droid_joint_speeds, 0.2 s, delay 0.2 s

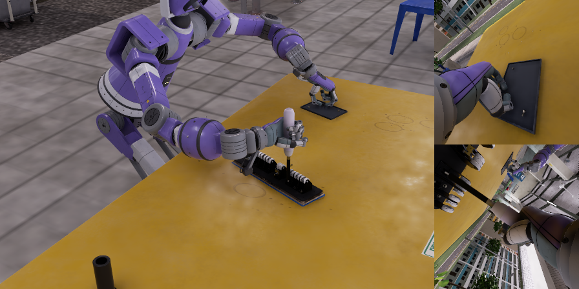R joints 89 38 -26 52 -52 64 12, 739 -262 187, 94 35 -1, -35 94 0, 0, tips 35 64 102, 20 40 65, 6 39 65, -10 38 58. L joints 89 68 -67 115 38 -73 74, 537 314 1, 0 0 -100, -93 -37 0, 3, tips 18 -34 107, 19 -60 108, 7 -43 74, -10 -40 66. Torso joints 295. Base. Camera 1275 -1522 905, -49 73 -48, 84 54 -3

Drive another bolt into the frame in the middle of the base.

[0.00, 0.00, 0.00, 0.00, 0.00, 0.00, 0.00, 1.00, 0.000, 0.000, 0.000, 0.000, 0.000, 0.000, 0.000, 0.000, 0.000, 0.000, 0.000, 0.000, 0.00, 0.00, 0.00, 0.00, 0.00, 0.00, 0.00, 0.95, -0.005, 0.005, -0.003, 0.000, 0.000, 0.000, 0.000, 0.000, 0.000, 0.000, 0.000, 0.000, 0.000, 0.000, 0.000, 0.00]
